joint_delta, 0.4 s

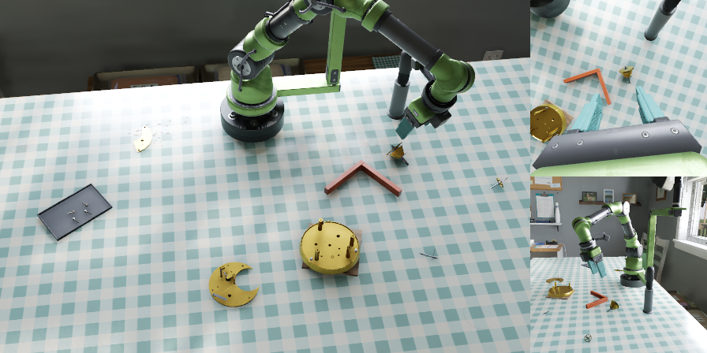R joints -51 32 -3 77 -23 109 -17, 245 345 944, -34 -13 -93, -47 88 5, 60. Camera 1229 -98 1974, -64 7 -76, 11 99 0

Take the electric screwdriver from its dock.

R514461550545534461381500
